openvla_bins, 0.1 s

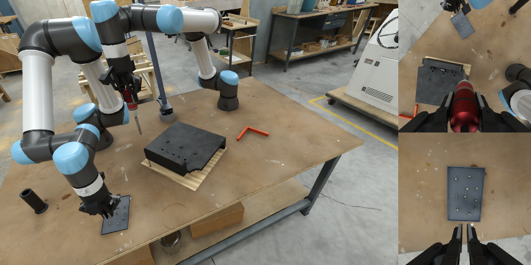R -318 278 683, 5 78 62, 97 -19 17, 8. L -261 -137 739, 5 79 61, -93 -19 31, 37. Camera 724, -5 -78 -63

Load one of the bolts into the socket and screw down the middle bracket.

128 129 135 125 119 119 25 128 128 128 128 128 128 81
